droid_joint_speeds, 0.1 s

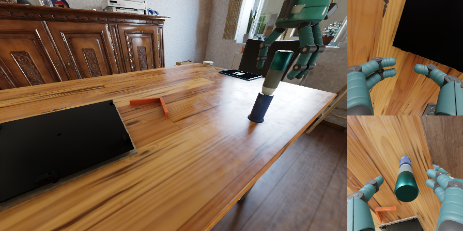R joints 98 76 -78 95 98 -84 -148, 521 -303 926, 0 0 -100, -99 -15 0, 89, tips 0 -54 146, 12 52 147, -12 52 147. L joints 75 90 -66 90 -84 77 -116, 484 469 872, 0 0 -100, -70 -72 0, 32, tips 0 25 129, 12 -24 130, -12 -24 130. Torso joints 439. Base. Camera 193 -6 997, 84 -6 -54, -7 -100 0

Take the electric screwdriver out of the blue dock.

[-0.17, -0.05, -0.04, -0.02, -0.11, 0.17, 0.00, 0.41, 0.000, 0.108, -0.001, 0.000, -0.103, -0.001, 0.000, -0.100, 0.000, 0.00, 0.00, 0.00, -0.01, 0.00, 0.00, 0.00, 0.75, 0.000, 0.000, 0.000, 0.000, 0.000, 0.000, 0.000, 0.000, 0.000, 0.000, 0.000, 0.000, 0.00]
